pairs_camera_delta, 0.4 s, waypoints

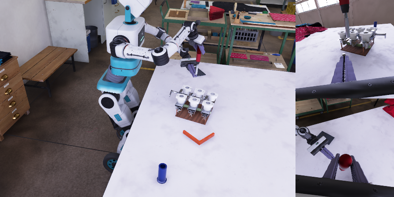R 354 -317 1794, 42 43 80, 70 40 -59, 34. L 345 -172 1968, 22 75 -62, -97 11 -21, 4. Base. Camera 1041, 2 -83 -55

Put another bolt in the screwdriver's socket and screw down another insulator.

R: position x=-3 y=-22 z=+30 rotation rx=+0.4 ry=+0.7 rz=+0.2 grip=-34 | L: position x=-11 y=-1 z=-31 rotation rx=-8.3 ry=+1.3 rz=-1.6 grip=-4 | base forward=+0 left=+0 turn_left=+0.0
